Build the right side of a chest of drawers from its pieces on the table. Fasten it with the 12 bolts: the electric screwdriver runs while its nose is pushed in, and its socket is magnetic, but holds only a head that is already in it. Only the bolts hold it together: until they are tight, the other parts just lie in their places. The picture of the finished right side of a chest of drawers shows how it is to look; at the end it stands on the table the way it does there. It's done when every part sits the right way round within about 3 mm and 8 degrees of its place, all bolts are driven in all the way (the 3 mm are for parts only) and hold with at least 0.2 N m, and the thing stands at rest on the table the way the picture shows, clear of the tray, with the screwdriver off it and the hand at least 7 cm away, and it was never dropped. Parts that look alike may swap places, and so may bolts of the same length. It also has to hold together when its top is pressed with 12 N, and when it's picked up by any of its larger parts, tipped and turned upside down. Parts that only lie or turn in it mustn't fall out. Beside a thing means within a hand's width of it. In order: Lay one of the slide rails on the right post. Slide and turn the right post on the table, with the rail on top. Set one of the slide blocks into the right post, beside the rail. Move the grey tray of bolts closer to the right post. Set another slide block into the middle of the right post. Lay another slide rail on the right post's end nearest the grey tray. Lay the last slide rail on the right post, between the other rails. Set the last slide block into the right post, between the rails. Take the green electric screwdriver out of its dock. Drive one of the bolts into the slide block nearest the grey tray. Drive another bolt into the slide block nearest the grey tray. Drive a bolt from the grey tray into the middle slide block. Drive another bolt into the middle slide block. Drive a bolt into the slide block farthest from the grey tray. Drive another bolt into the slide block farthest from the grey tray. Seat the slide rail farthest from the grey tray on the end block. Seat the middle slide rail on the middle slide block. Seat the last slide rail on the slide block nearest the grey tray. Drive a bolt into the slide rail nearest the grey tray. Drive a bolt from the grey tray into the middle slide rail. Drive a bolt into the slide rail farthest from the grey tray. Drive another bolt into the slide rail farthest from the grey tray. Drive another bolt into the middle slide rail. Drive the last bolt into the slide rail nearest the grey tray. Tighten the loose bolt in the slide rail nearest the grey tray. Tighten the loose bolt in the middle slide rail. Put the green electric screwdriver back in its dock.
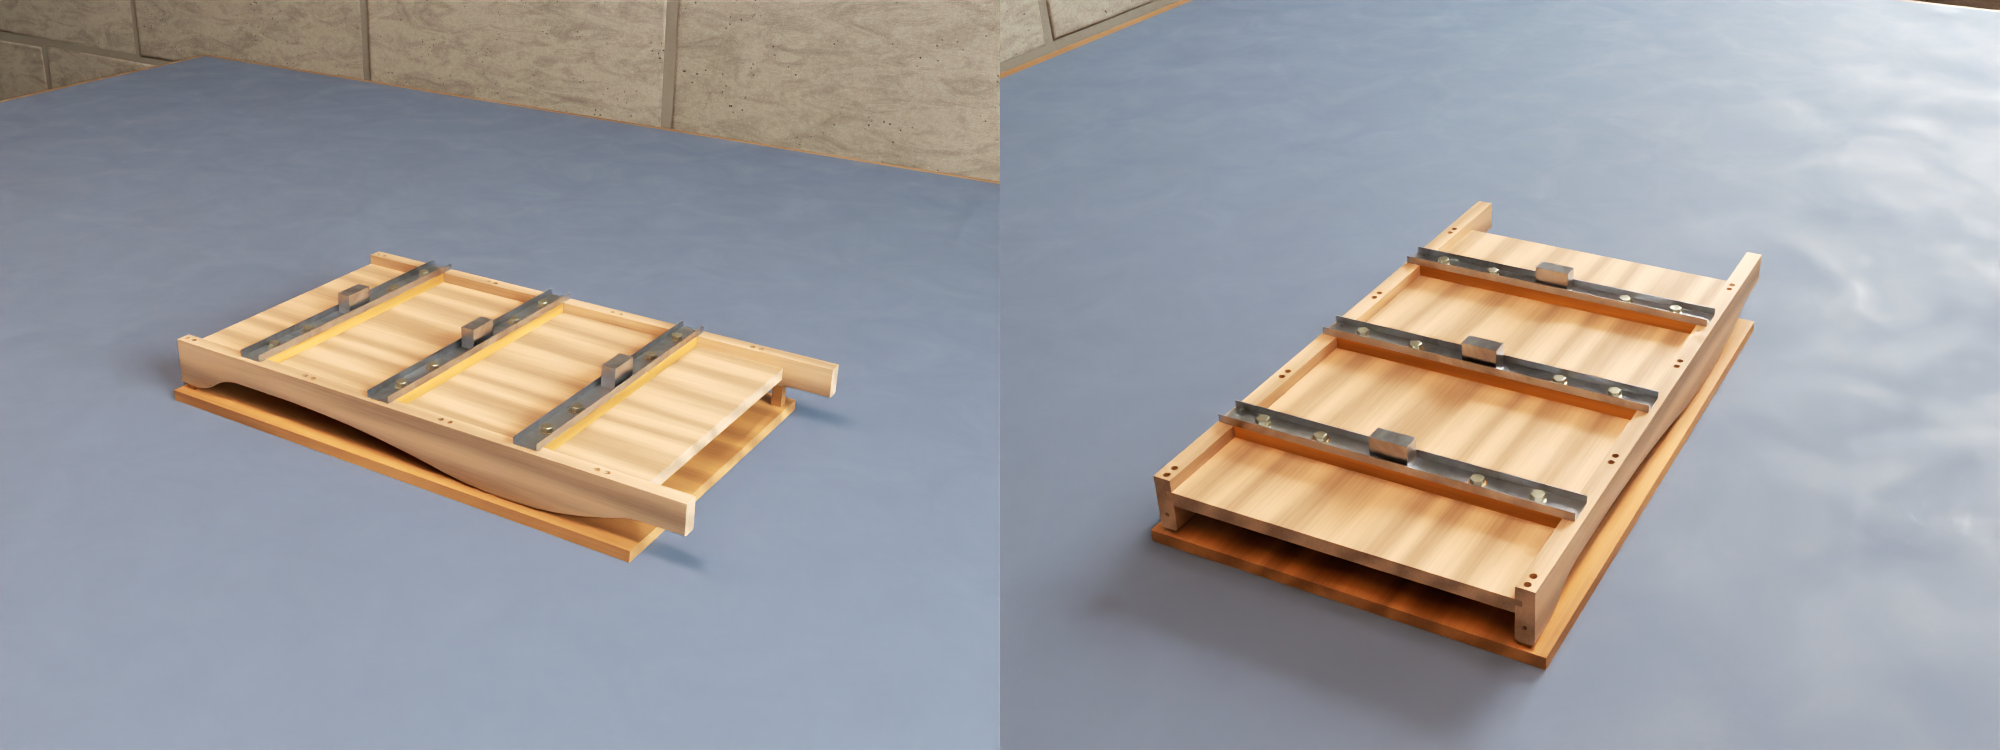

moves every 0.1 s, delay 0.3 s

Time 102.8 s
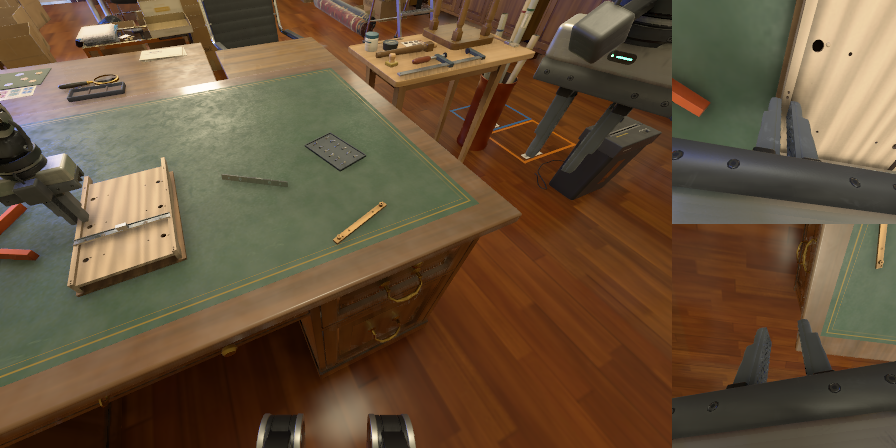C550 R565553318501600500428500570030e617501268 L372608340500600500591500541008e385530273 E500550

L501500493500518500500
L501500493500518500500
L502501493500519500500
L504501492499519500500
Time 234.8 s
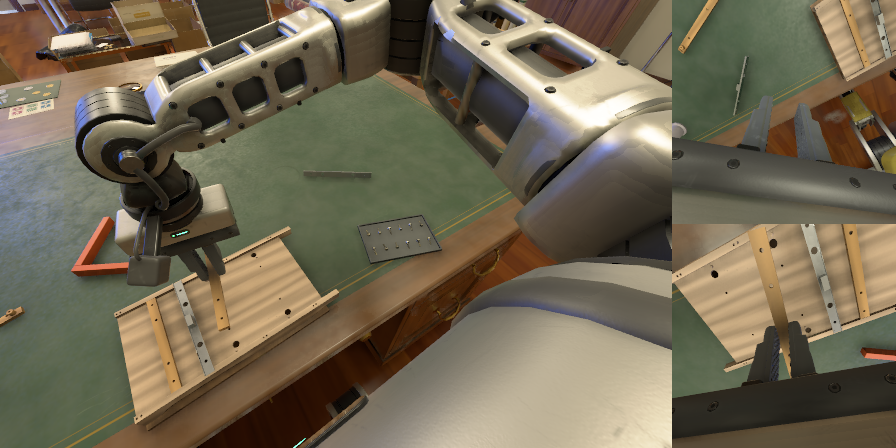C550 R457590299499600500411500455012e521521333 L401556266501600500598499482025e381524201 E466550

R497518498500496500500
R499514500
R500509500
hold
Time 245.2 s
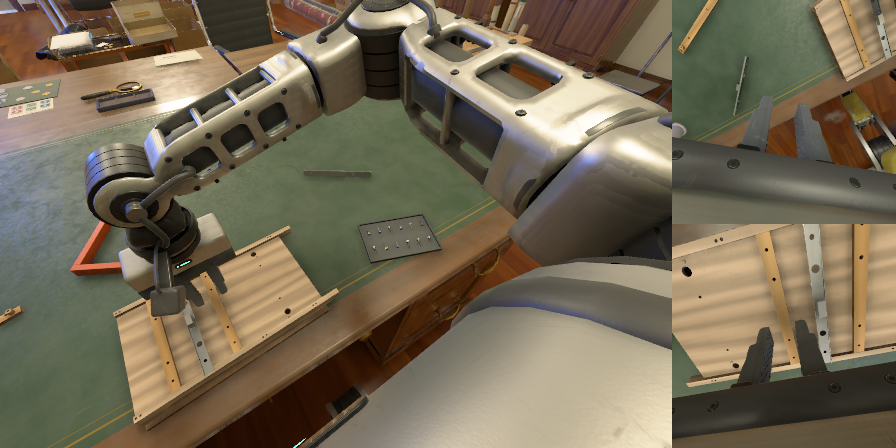C550 R454599297500600500418500442025e515527331 L401555266502600500598498482025e381524201 E466550

hold
hold
hold
hold
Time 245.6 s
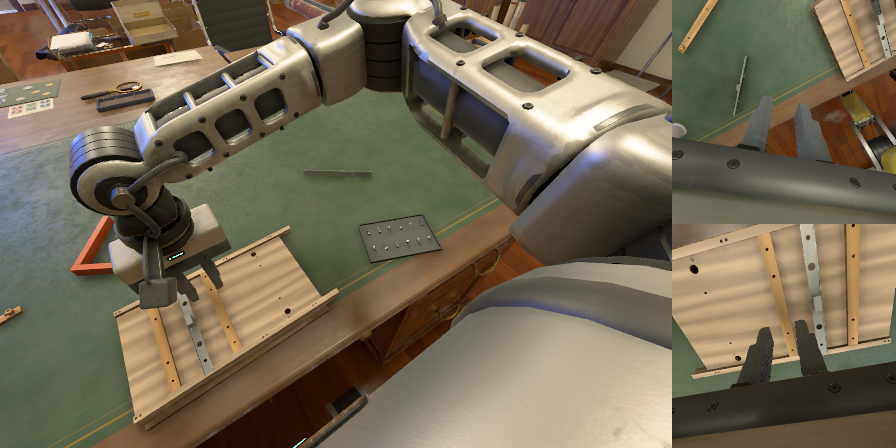C550 R454596297500600499418500442025e515525331 L401555266502600500598498482025e381524201 E466550

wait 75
R500500500500500500495
R502500502500502500500
R504500504500504500500
R507499509500507500500
R510497515500511500500
R512497521500514500500
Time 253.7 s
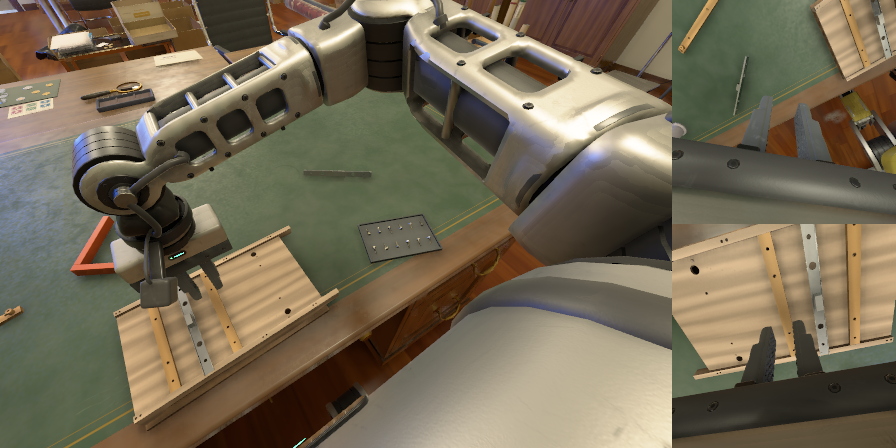C550 R454596297500600499417500444020e516525331 L401555266502600500598498482025e381524201 E466550

R514498525500517500500
R516500526500518500500
R516502526500518500500e522497506
R516502526500519500500
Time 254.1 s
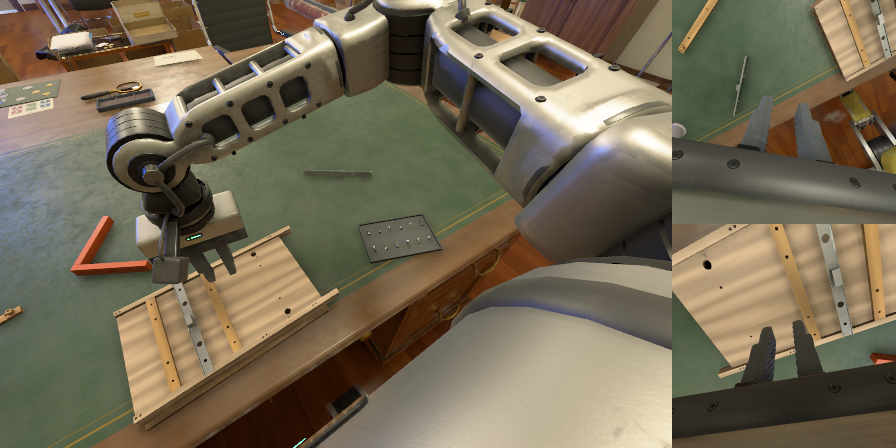C550 R459595305500600499409500459020e522524334 L401555266502600500598498482025e381524201 E466550

R516502526500519499500
R516501526500518499500
R516499526501518500500
R516499525501518500500
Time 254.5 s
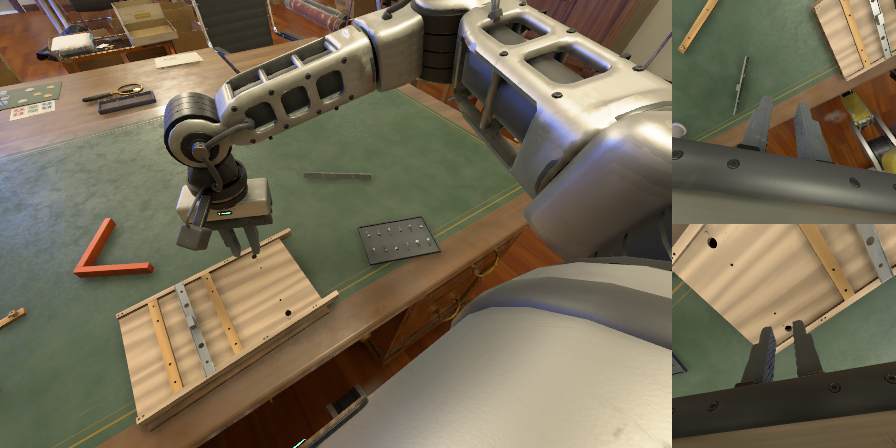C550 R466597316500600499401500487020e532525337 L401557266502600500598498482025e381524201 E466550

R517499524500518500500
R517499524500519500500
R517500525500519500500
R516500525500518500500
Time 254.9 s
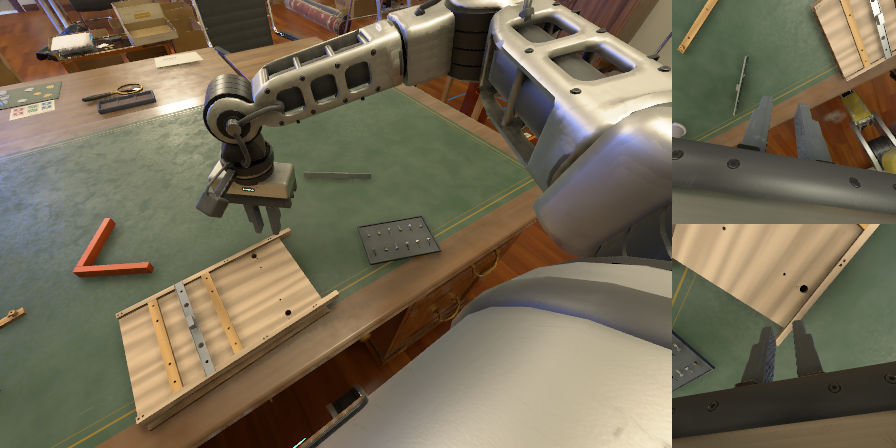C550 R473597327500600500401500514020e541525338 L401557266502600500598498482025e381524201 E466550

R515499524500518500500
R515499524501518499500
R515500525501518499500
R516501526500518500500
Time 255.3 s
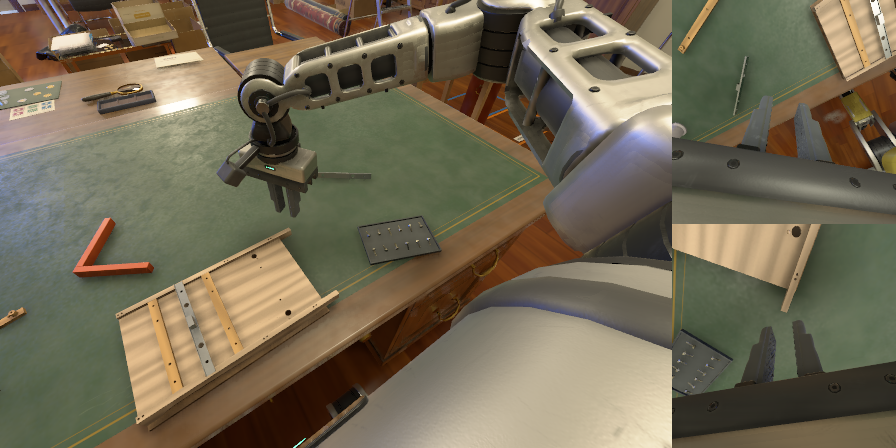C550 R480597338500600499409500541020e549525338 L401557266502600500598498482025e381524201 E466550

R516501526500519500500e511498498
R515500525500519500500
R514500525500518500500
R515500526500518500500
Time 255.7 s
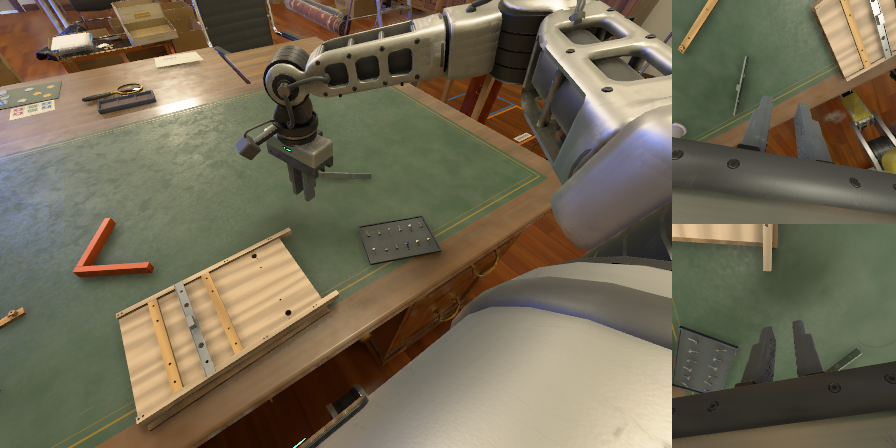C550 R486597349500600500424500565020e555526338 L401557266502600500598498482025e381524201 E466550

R516500526501518500500
R516499526501518500500
R516500525500518500500
R516500524500518500500
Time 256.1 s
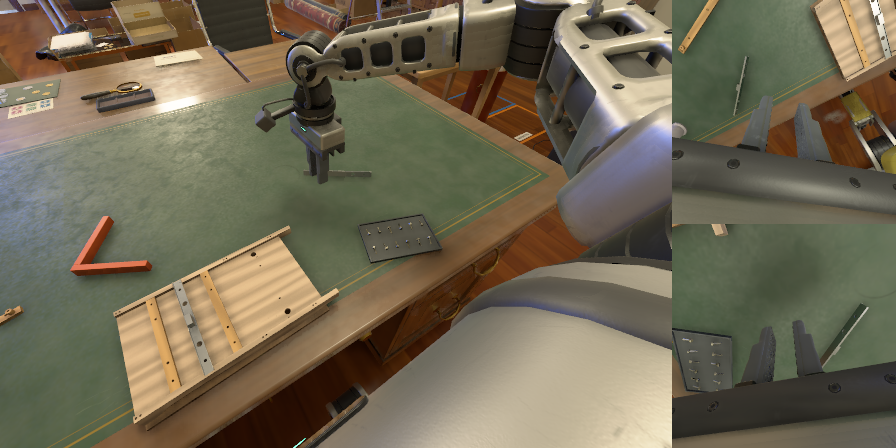C550 R493596361500600500445500583020e559524337 L401555266501600500598499482025e381524201 E466550

R515500524500518499500
R515501524500518499500
R516502524501518500500
R515505522501516500500
